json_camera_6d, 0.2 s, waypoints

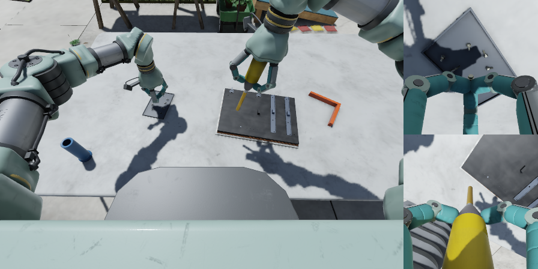R 134 -141 487, -14 54 83, 99 14 7, 28, tips 0 -24 132, 18 11 132, -18 11 132. L -188 -153 743, 2 52 86, -93 -31 20, 0, tips 0 7 133, 7 -4 133, -6 -4 133. Base. Head 0 59. Camera 1366, 0 -52 -86
{"right": {"position": [0.134, -0.141, 0.487], "rotation": [0.072, -0.828, 0.556, 0.988, 0.135, 0.073], "gripper": 0.028, "thumb": [0.000, -0.024, 0.132], "index": [0.018, 0.011, 0.132], "middle": [-0.018, 0.011, 0.132]}, "left": {"position": [-0.188, -0.153, 0.743], "rotation": [-0.371, 0.799, -0.473, -0.929, -0.310, 0.204], "gripper": 0.000, "thumb": [0.000, 0.007, 0.133], "index": [0.007, -0.004, 0.133], "middle": [-0.006, -0.004, 0.133]}, "base": [0.000, 0.000, 0.000], "head": [0.000, 1.021]}

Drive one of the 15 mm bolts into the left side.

{"right": {"position": [0.069, -0.160, 0.489], "rotation": [0.203, -0.784, 0.587, 0.950, 0.302, 0.075], "gripper": 0.013, "thumb": [0.000, -0.004, 0.117], "index": [-0.008, -0.004, 0.108], "middle": [0.009, -0.003, 0.110]}, "left": {"position": [-0.177, -0.158, 0.715], "rotation": [-0.622, 0.710, -0.330, -0.776, -0.506, 0.376], "gripper": 0.000, "thumb": [0.000, 0.003, 0.130], "index": [0.001, -0.001, 0.129], "middle": [0.000, 0.000, 0.129]}, "base": [0.000, 0.000, 0.000], "head": [0.000, 1.021]}
